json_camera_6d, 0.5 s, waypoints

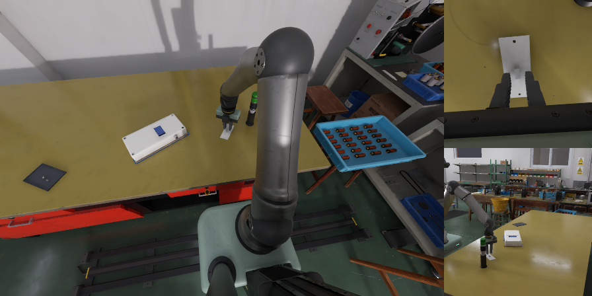R 31 -112 801, 0 55 83, 93 30 -20, 20. Base. Camera 643, 0 -55 -83
{"arm": {"position": [0.031, -0.112, 0.801], "rotation": [0.358, -0.778, 0.517, 0.934, 0.296, -0.201], "gripper": 0.020}, "base": [0.000, 0.000, 0.000]}

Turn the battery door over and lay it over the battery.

{"arm": {"position": [0.029, -0.101, 0.820], "rotation": [0.358, -0.778, 0.516, 0.934, 0.296, -0.201], "gripper": 0.021}, "base": [0.000, 0.000, 0.000]}
